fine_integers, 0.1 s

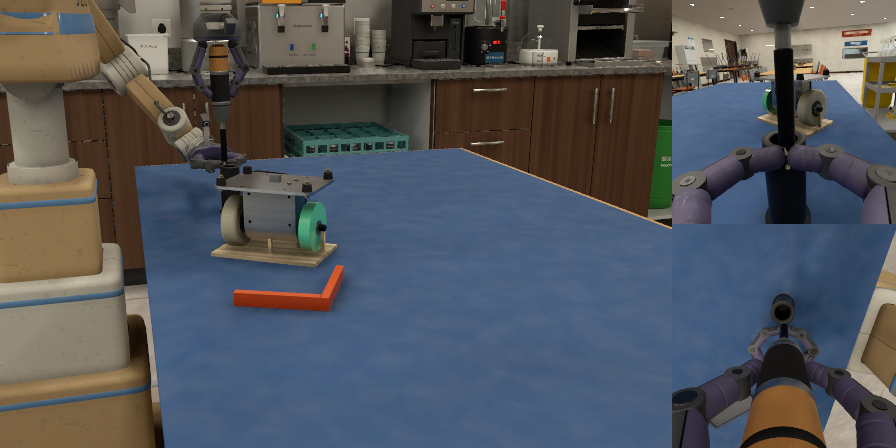R 345 -24 1001, 1 1 -100, -99 -15 -1, 29, tips 0 -23 146, 0 23 146. L 350 -26 854, 18 -98 -1, -98 -18 -1, 1, tips 0 11 130, 0 -7 130. Base. Camera 157 -1473 1139, 27 92 -27, 96 -28 0
34516,-2356,100095,-23690,20395,3,2921,0,-2299,14595,0,2282,14588,34978,-2593,85356,13431,-11305,13432,99,0,1053,12952,0,-705,12995,0,0,0

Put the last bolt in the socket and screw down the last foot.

34527,-2328,100523,-23654,20456,6,1426,0,17,13682,0,-1086,12911,34853,-2015,85346,13436,-11306,13419,1356,0,1541,12959,0,-1428,12996,-3,8,1
